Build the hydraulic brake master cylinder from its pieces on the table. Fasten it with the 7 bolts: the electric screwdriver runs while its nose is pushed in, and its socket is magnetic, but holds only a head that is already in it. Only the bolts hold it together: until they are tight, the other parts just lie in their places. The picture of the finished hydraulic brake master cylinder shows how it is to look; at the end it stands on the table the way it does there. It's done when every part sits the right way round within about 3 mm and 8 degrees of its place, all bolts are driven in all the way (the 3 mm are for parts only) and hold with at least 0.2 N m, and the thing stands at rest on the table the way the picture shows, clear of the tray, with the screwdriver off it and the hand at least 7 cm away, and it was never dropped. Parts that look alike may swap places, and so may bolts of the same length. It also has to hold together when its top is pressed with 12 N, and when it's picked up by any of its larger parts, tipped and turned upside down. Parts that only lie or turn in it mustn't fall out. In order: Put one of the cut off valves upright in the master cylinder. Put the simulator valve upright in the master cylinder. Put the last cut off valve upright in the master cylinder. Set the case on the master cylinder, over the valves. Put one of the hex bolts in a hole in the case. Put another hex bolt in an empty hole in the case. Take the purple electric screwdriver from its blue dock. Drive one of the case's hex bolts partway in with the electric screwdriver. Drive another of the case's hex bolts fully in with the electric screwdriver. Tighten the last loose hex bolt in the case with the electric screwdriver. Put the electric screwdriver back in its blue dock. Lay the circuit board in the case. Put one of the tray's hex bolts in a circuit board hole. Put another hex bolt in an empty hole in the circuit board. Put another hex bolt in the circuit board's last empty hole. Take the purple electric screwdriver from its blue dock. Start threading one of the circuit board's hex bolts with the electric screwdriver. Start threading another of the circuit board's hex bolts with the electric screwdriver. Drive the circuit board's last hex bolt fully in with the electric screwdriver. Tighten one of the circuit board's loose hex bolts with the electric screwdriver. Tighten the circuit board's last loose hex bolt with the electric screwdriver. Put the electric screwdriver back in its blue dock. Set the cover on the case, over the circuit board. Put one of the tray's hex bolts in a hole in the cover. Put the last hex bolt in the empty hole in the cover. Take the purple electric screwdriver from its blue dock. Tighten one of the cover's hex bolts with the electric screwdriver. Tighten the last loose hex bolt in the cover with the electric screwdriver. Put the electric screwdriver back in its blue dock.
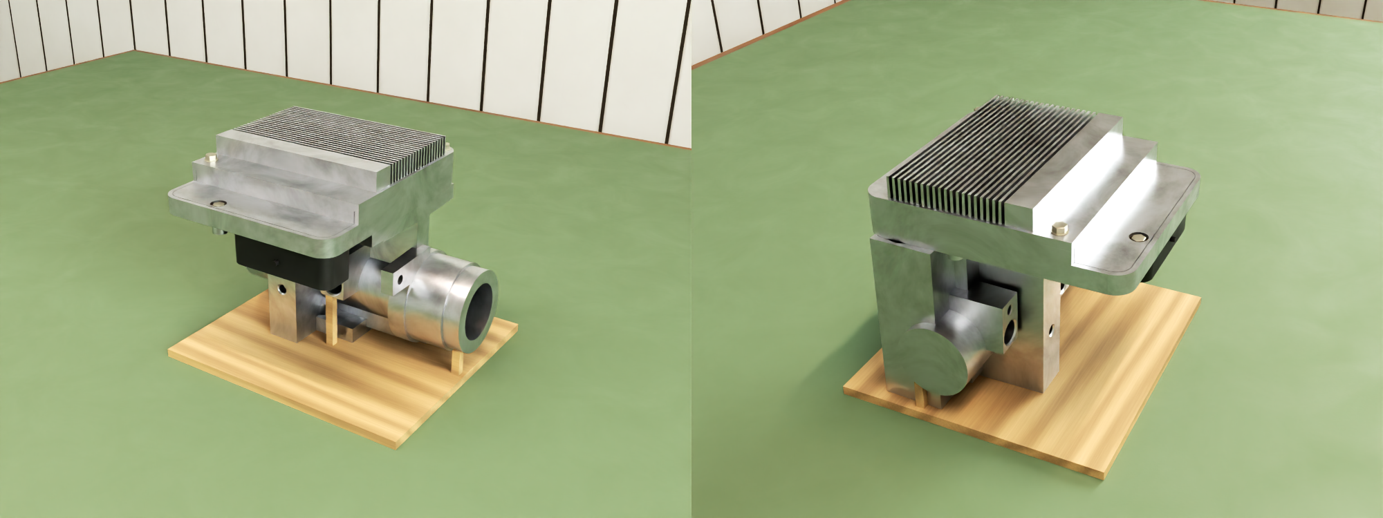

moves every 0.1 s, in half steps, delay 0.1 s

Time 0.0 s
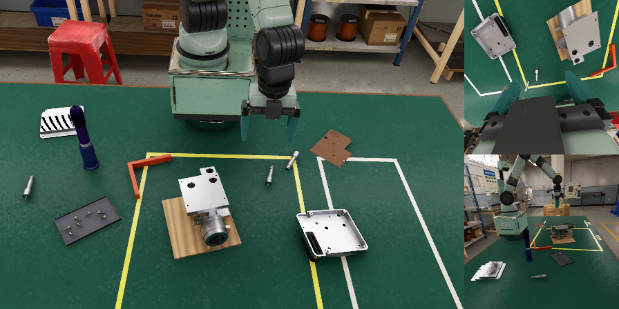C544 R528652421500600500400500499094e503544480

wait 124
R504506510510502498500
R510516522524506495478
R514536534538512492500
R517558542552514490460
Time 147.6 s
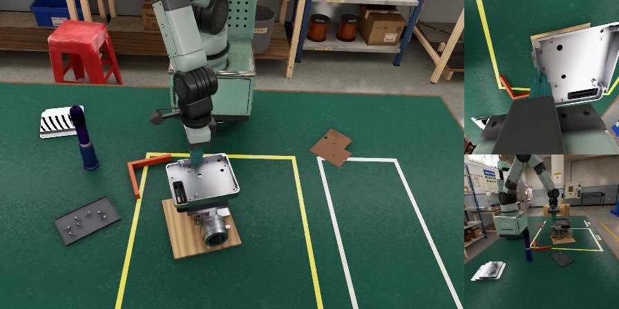C544 R485679426499600500528501404003e464554467

R479526504
R496518500
R500508500
R501500498
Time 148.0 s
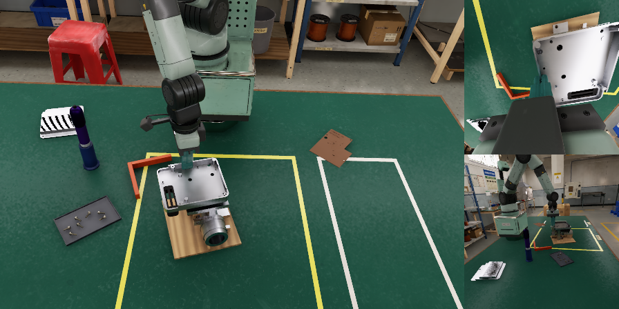C544 R481684426500600500528500404003e460556465

hold
hold
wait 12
R502500501498498499500
R502500501496498500500
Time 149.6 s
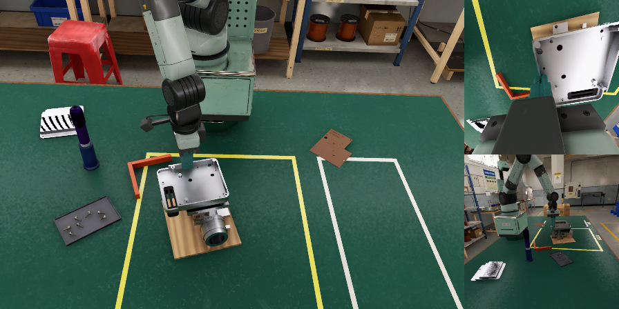C544 R481684426500600500528500404003e460557465

R502502501494500499500
R503504499
R501506498
R500506500
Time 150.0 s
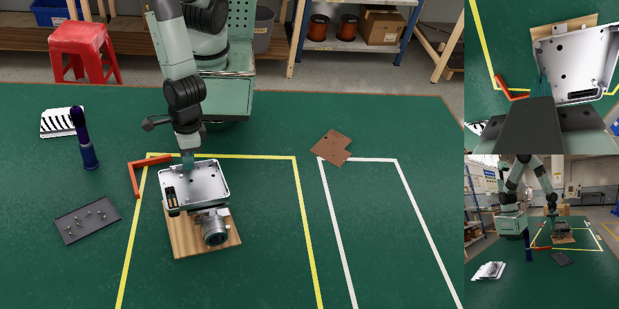C544 R481685426500600498528498404003e462556465

R500506500
R500508500
R501508498
R501506498
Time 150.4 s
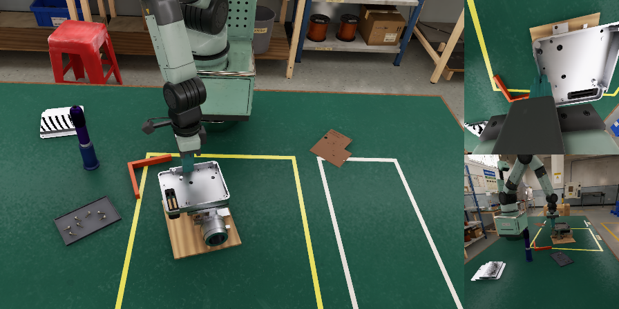C544 R481687427500600498528498404003e462557464

R501504498
R500502500
R500502500
R500498500
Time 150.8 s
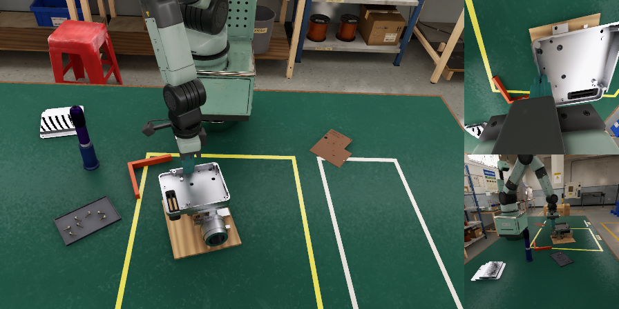C544 R482688426501600498528498404003e462558463

hold
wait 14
R498498499
hold
R498496499
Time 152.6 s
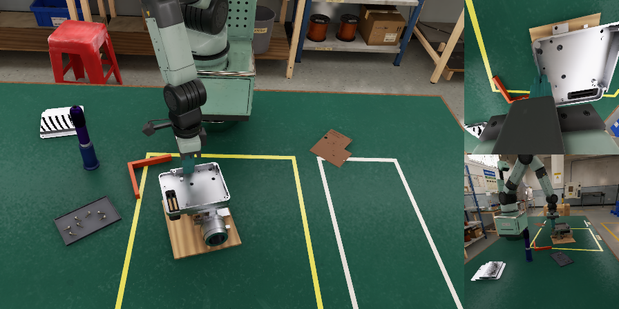C544 R481688426500600498528498404003e462558463

hold
R500498500
hold
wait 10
R500498500500500500514
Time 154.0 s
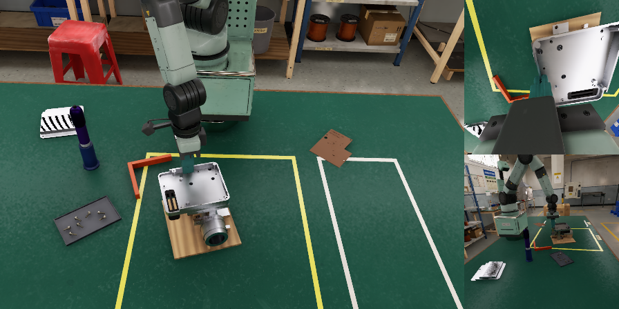C544 R481688426500600498528498404003e462558463

R500500500500500500511
hold
hold
hold
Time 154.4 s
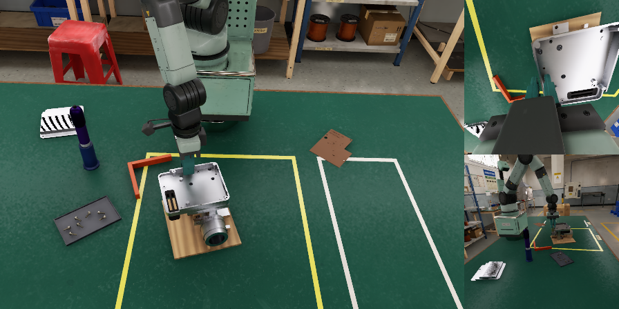C544 R481688426500600498528498404014e462558463

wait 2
R500492500
R500478500
R502470501
R502472501
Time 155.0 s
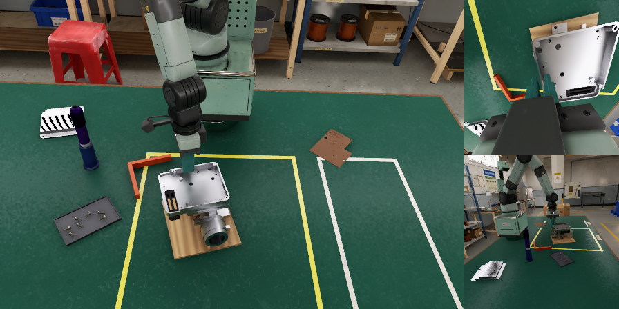C544 R481685426500600498528498404014e462557465

R500482500
R500492500
R500498500
hold
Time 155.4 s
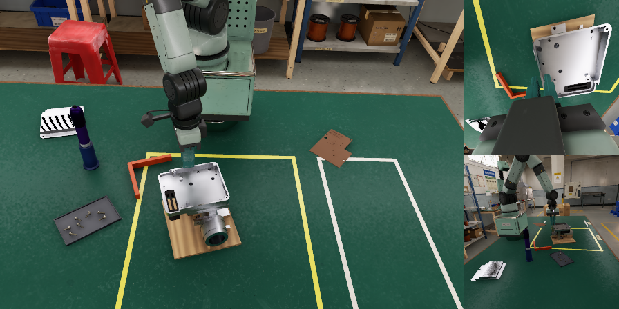C544 R481681427500600498528498404014e461554468

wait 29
R496492498
R492472494502502501500
R474458485503510503505
R444462468506526511500
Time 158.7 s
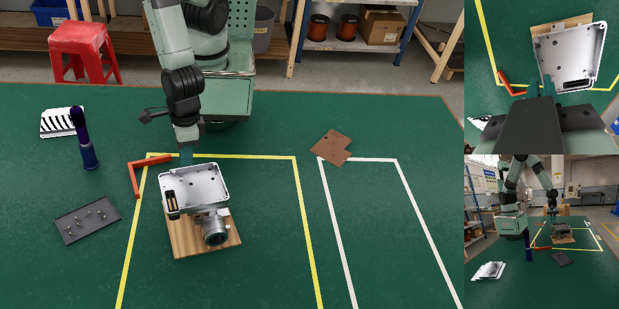C544 R480677426499600498527499404014e460553469

R420478453509540519497
R411498449511546524500
R406516449509550525500
R408530450506548527500
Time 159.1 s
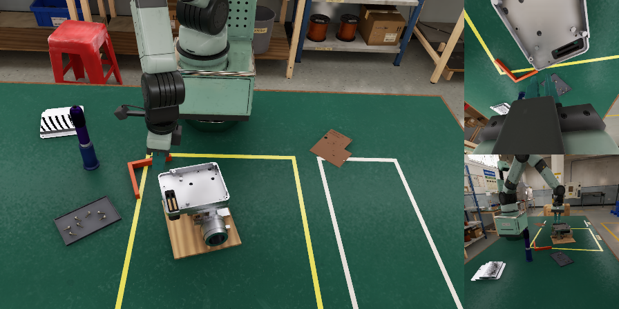C544 R463674416486599508497507400016e460555467

R411542449504546528500
R414554451502542527500
R417562454501536524500
R422568458501530522500
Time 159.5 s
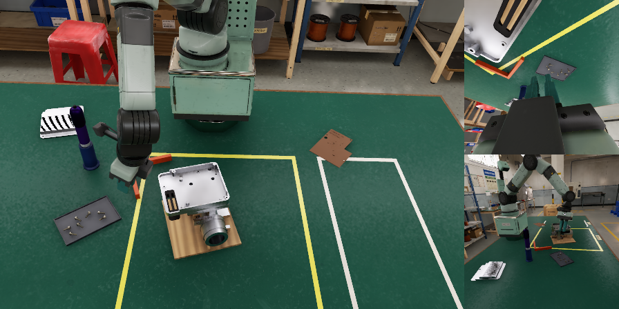C544 R444684405472594517463506407016e460568454

R433574463498524519500
R449586467499514513500
R463586474498506506500
R482570486
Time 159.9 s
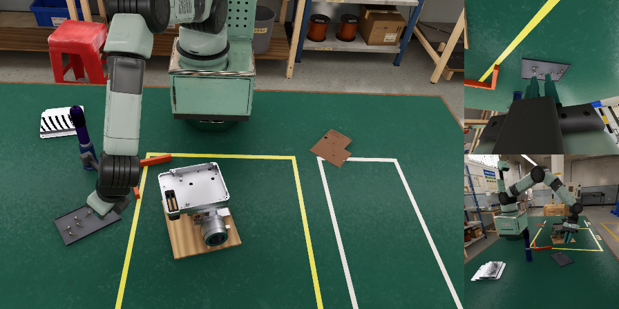C544 R431700398465591523449502414016e459588443

R492548494499500502500
hold
R500506500
hold
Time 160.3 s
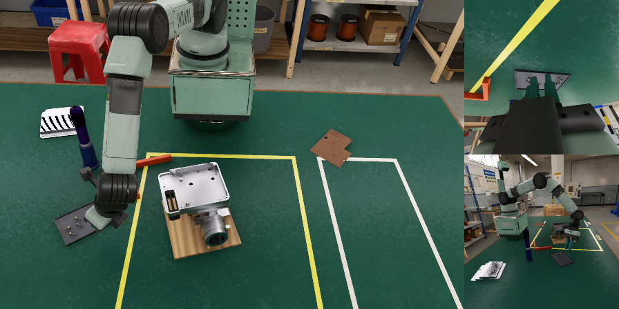C544 R429708396464591523448501415016e458597439

hold
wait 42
R500498500498502499503
R498488504491506501500
R495478507482512501500e493460517
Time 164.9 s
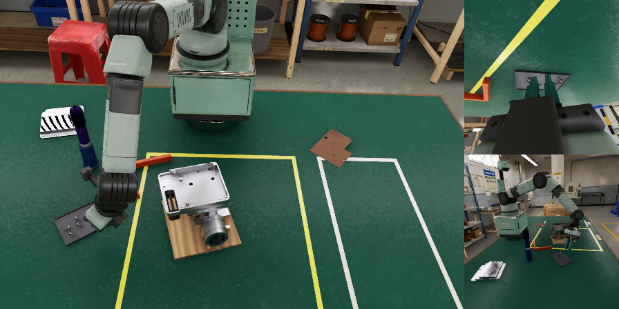C544 R429708396465591522447500415016e458597439

R490478509471524503496
R487484510462534503500
R486490512456538501500
R488494512455538498500
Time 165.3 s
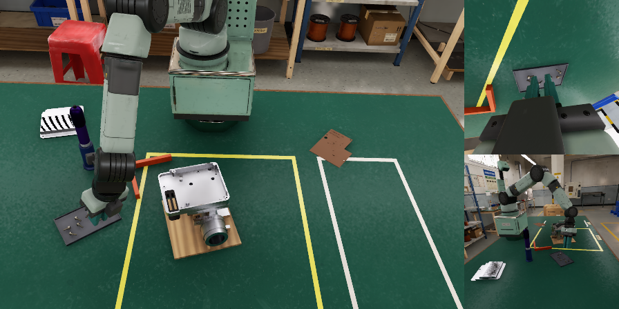C544 R427704398465594507432480429015e458587443

R486494512454538496500
R487494510453538493500
R486496512454538491500
R486498512455538489500
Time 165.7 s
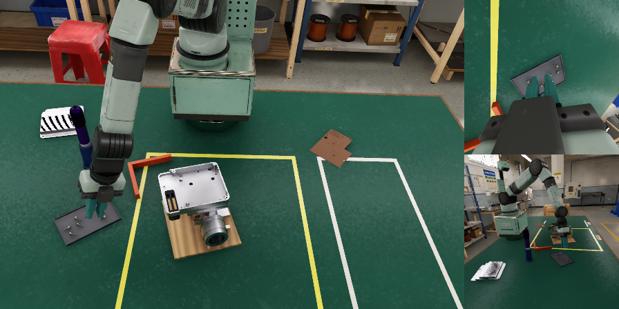C544 R424703401468593483415464462015e464579446

R487500510456536486500
R487500510455536483500
R486500512456536481500
R486502513455534479500
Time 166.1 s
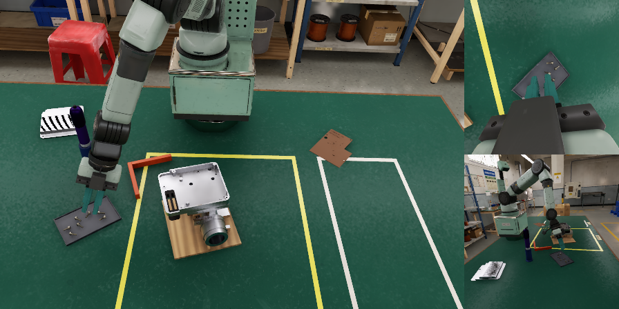C544 R421703403470587462405467499015e471579444

R485506515456534477500
R485508515458532476500
R482514516462526477500
R481520518467522480500
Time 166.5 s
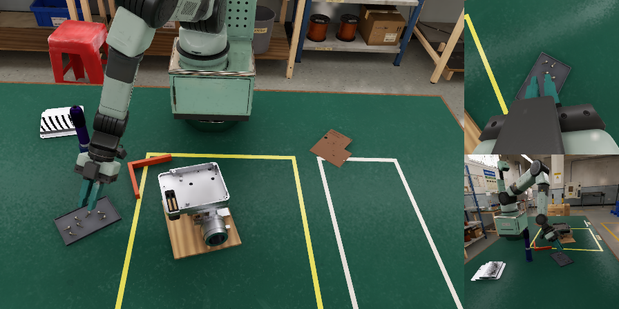C544 R417704407473577442405489530015e463582444

R487526514481512488500
R493528506
R497530501
R500526500
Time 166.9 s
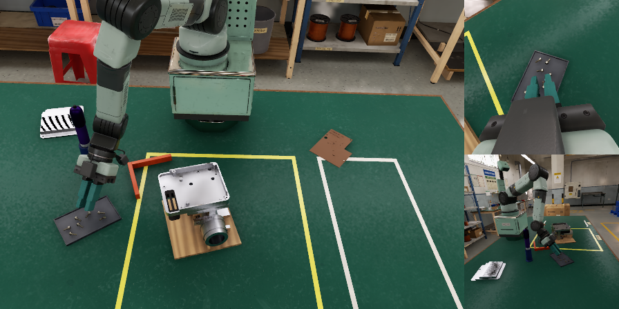C544 R415710409473572436408500538015e453589444

R500516500
hold
hold
hold
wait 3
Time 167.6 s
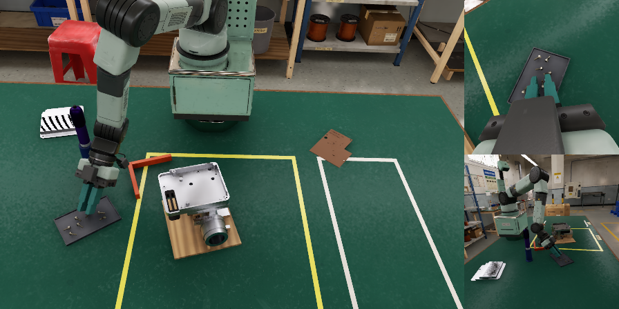C544 R415713409473572436408500538015e453592443

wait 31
R502504501
R502508501501502498500
R500512500
R500510500500500500500
R500510500
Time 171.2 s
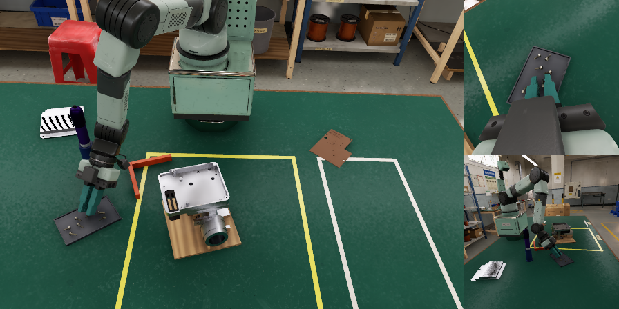C544 R415714409473572436408501539015e452593443

R500510500
hold
R500500500
hold
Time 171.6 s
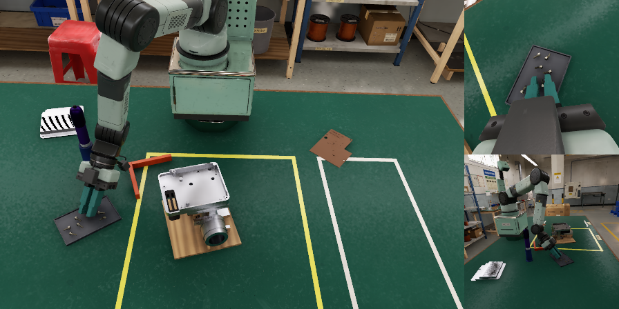C544 R415715409473572436408500539015e452594442

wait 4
R500500500500500500497
hold
hold
R499500502500500500497
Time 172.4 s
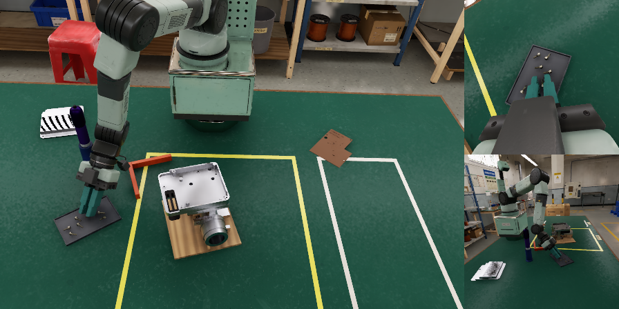C544 R415715409473572436408500539012e452594443

hold
R500500500500500500497
hold
hold
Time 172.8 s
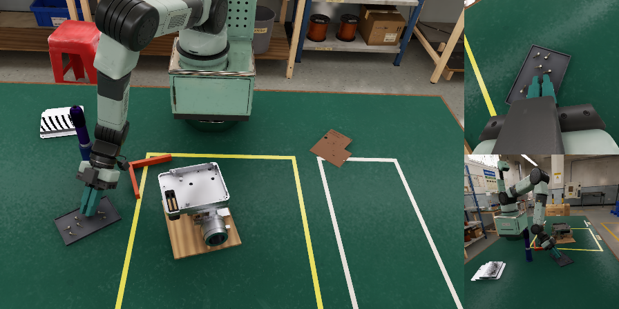C544 R415715409473572436408500539008e452594443

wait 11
R500498500
R500488500
R500476500
R502456501
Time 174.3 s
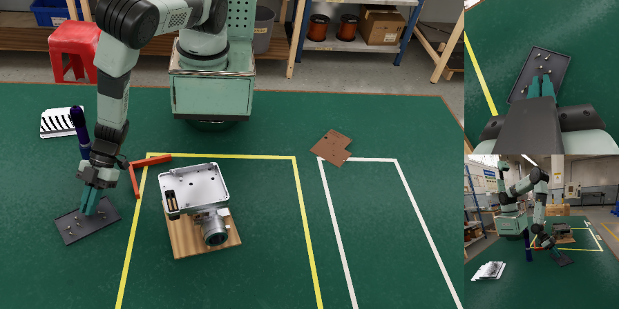C544 R415713409474572436408500539008e452593443

R505438498501500498500
R522422494505504489500
R543416490512508477500
R561422485519514465500
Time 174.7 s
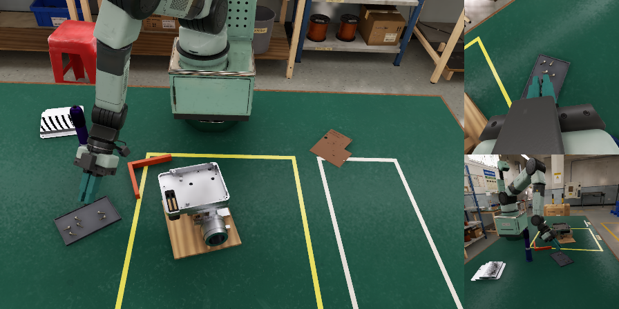C544 R418699408476575438409505541008e455580448

R569430481525518456500
R563450485524518458500
R550462489524516464500
R549468488523516466500
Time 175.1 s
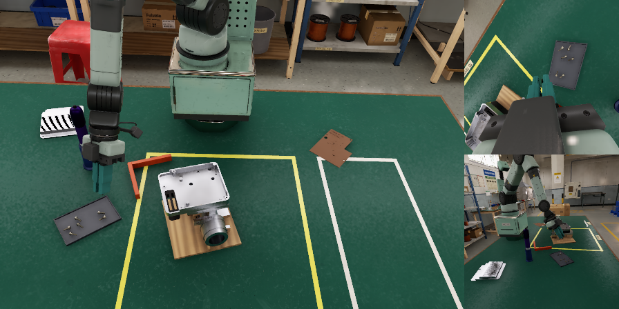C544 R432686405493589454419522554008e450562465

R556468485526520463500
R568468483533524458500
R575468482536526457500
R575472482538524457500
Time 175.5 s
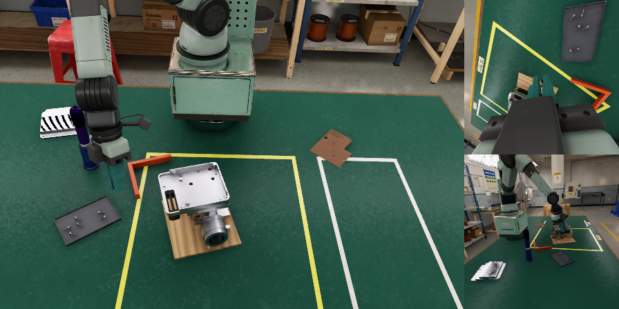C544 R445679402514596474436528571008e433565476

R577476483540524458500
R577482483542524462500e495552456
R581486482545524465500
R586492482545524467500
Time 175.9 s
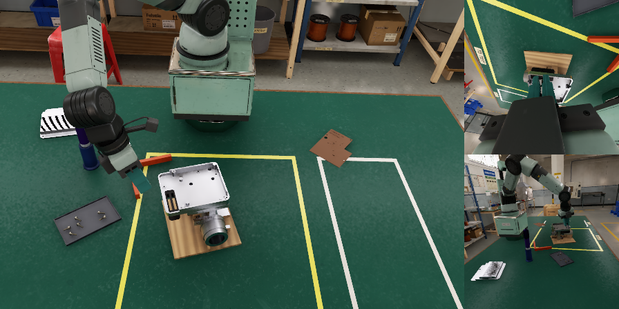C544 R462674399539592499458519589008e430574469

R583504479537518474500
R574516479529512482500
R549524486517506492500e513544464
R523528492
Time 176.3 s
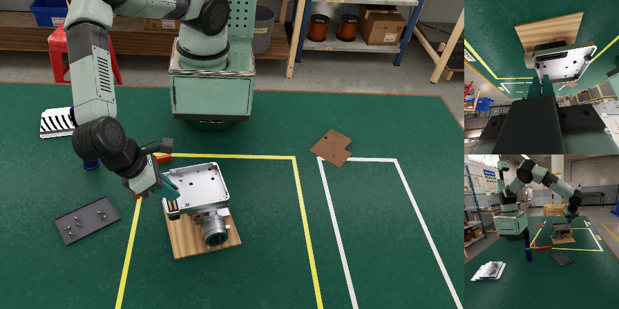C544 R478676395554582516471501596008e435586456

R506526496
R498520499498500499500
R497512501
hold
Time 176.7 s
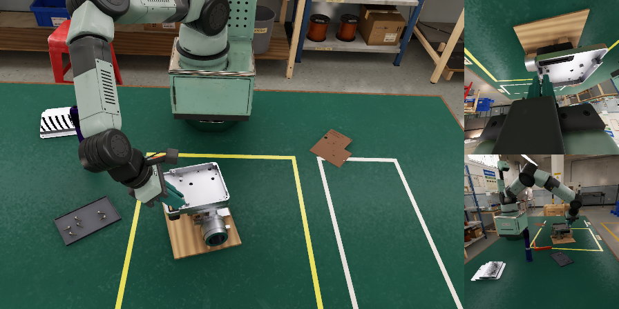C544 R479681394555582516472500596008e435591454

hold
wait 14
R500504500
R498508499
R498508499
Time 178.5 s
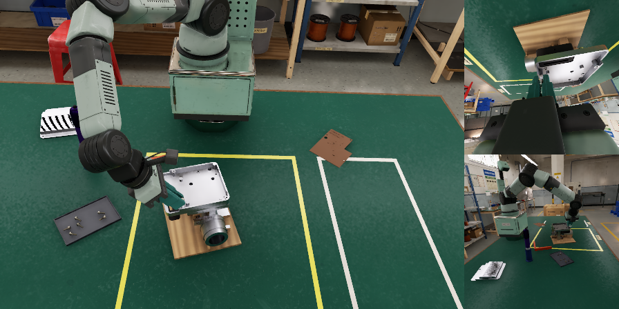C544 R479681394555582516472501596008e435591454

R500506500
R500504500
R500504500
R500504500
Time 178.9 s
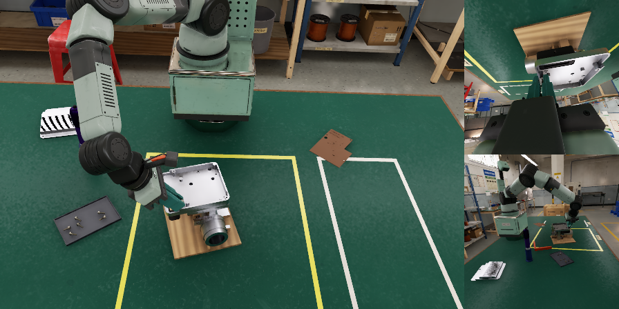C544 R479683394555582516472501596008e435592453

R500504500
hold
R500500500
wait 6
R500500500500500500513
hold
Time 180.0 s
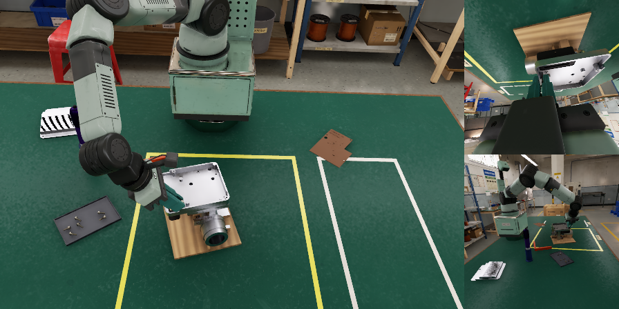C544 R479683394555582516472501596008e435592453

hold
hold
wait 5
R500500500498500504500
R498498499497500512500
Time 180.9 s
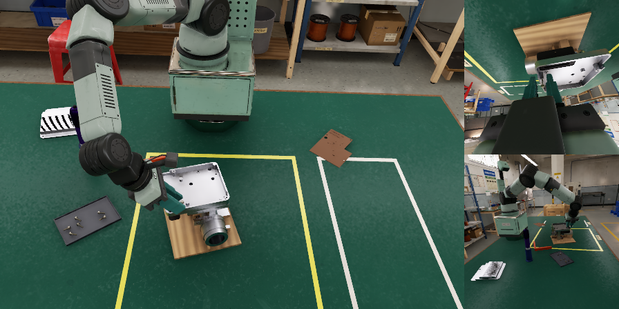C544 R479683394555582515472501596021e435592453

R498496499494500519500
R497496501493502527500
R497498501491500531500
R498498499490500533500
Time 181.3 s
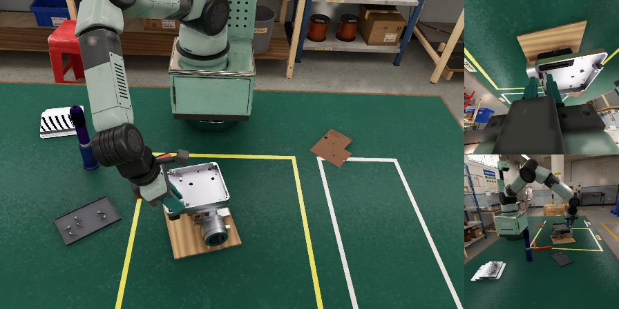C544 R479682394541591511472500596021e440585453

R496496498490500533500
R498494499490500533500
R498494499490500533500
R500494500491500531500
